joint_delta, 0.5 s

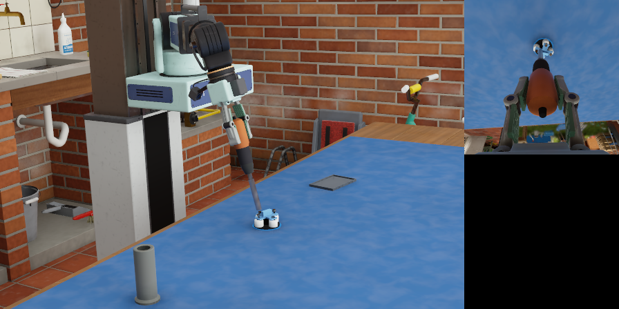R joints 47 93 59 57 13 -84 -47, 506 -410 975, 27 4 -96, -1 100 3, 37. Torso joints 677. Base. Camera 1467 -1854 1379, -55 80 -25, 83 55 -4

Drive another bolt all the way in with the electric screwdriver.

R455508526526424451550483
